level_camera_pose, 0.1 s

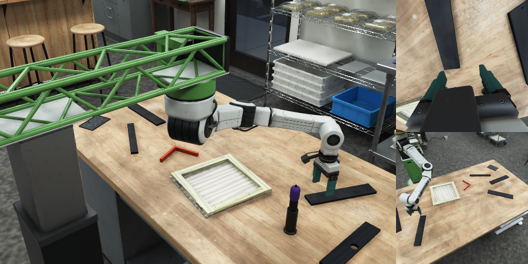R 472 978 1306, 0 100 0, 32 0 -95, 80. Base. Camera 1077, 0 49 87, 100 1 0
R618744576500600500532500405080 B500500500

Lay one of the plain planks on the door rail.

R621750585500600501528501404080
